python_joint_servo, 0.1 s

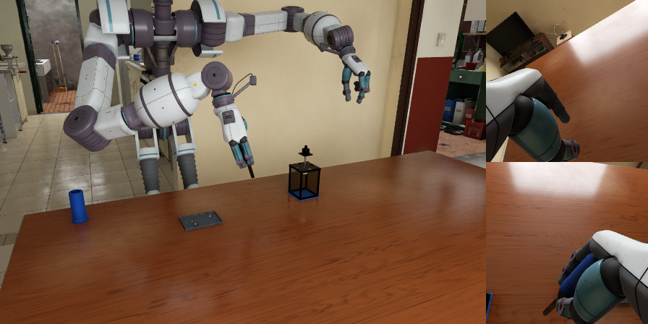R joints 67 16 -55 105 34 -100 90, 661 110 174, -22 38 -90, 88 -33 -35, 17, tips 21 37 153, 33 76 154, 9 74 155. L joints 90 111 -81 118 76 -44 27, 477 648 294, 0 0 -100, -98 -18 0, 19, tips 21 -31 153, 23 -85 155, 8 -54 93. Torso joints 502. Base. Camera 1620 -302 522, -87 36 -33, 39 92 0
right.servo_j([1.166, 0.287, -0.961, 1.824, 0.600, -1.739, 1.567])
right.gripper.move(0.017)
right.move_thumb(0.021, 0.037, 0.153)
right.move_index(0.033, 0.076, 0.154)
right.move_middle(0.009, 0.074, 0.155)
left.servo_j([1.573, 1.933, -1.407, 2.066, 1.318, -0.770, 0.467])
left.gripper.move(0.019)
left.move_thumb(0.021, -0.031, 0.153)
left.move_index(0.023, -0.085, 0.155)
left.move_middle(0.008, -0.054, 0.093)
torso.move(0.502)
base.move(0.000, 0.000, 0.000)

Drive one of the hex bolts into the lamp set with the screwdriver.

right.servo_j([1.239, 0.220, -1.083, 1.841, 0.509, -1.749, 1.544])
right.gripper.move(0.002)
right.move_thumb(0.025, 0.059, 0.146)
right.move_index(0.031, 0.060, 0.148)
right.move_middle(0.009, 0.068, 0.152)
left.servo_j([1.573, 1.934, -1.408, 2.066, 1.318, -0.768, 0.467])
left.gripper.move(0.018)
left.move_thumb(0.022, -0.030, 0.153)
left.move_middle(0.008, -0.055, 0.092)
